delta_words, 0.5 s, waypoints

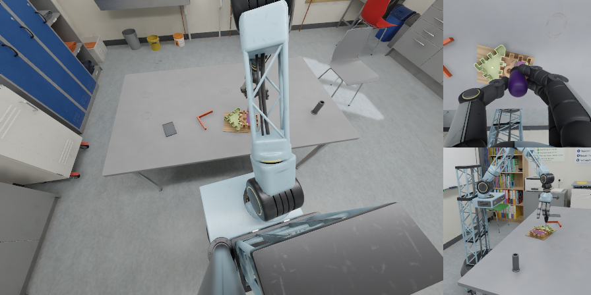R 190 672 754, 1 100 -1, 100 -1 10, 26, tips 0 -25 175, 30 10 177, 0 24 177, -30 95 176. Base. Camera 877, 0 88 48, 100 0 0

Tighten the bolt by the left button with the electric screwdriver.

R down 5 near 1 tipaway 0 close 14t500523491i500486493m500478492r500500500 B500500500
